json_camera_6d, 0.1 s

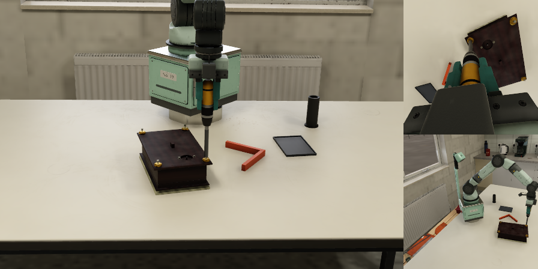R 14 -77 1451, -2 93 37, -100 -1 -4, 30. Camera 710, 2 -93 -38
{"arm": {"position": [0.014, -0.077, 1.451], "rotation": [0.032, 0.368, -0.929, -0.999, -0.006, -0.037], "gripper": 0.030}}

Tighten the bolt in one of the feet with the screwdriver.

{"arm": {"position": [0.014, -0.072, 1.453], "rotation": [0.031, 0.372, -0.928, -0.999, -0.003, -0.035], "gripper": 0.000}}
